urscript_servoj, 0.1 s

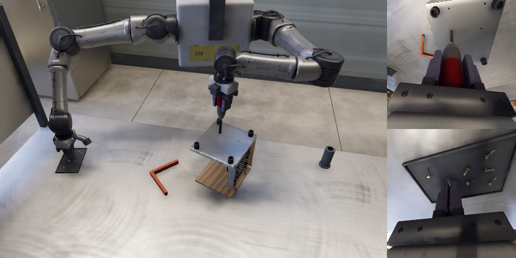R joints 37 88 -83 90 84 -44 102, 291 -642 28, 0 -6 -100, 99 -11 0, 2. L joints 89 18 -84 117 91 -95 47, 385 -3 324, 0 -1 -100, 79 61 0, 34. Torso joints 371. Base. Camera 1281 -154 960, -77 4 -64, 6 100 -1
servoj([0.6398, 1.5410, -1.4514, 1.5631, 1.4590, -0.7739, 1.7721]) # right
rq_move(250) # right
servoj([1.5575, 0.3170, -1.4738, 2.0470, 1.5923, -1.6529, 0.8160]) # left
rq_move(164) # left
set_torso([0.371])
set_base([0.000, 0.000, 0.0000])

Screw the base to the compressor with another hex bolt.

servoj([0.6736, 1.5383, -1.4066, 1.6070, 1.5612, -0.8623, 1.7145]) # right
rq_move(255) # right
servoj([1.5522, 0.3198, -1.4792, 2.0503, 1.5827, -1.6485, 0.8151]) # left
rq_move(255) # left
set_base([0.000, 0.000, 0.0001])
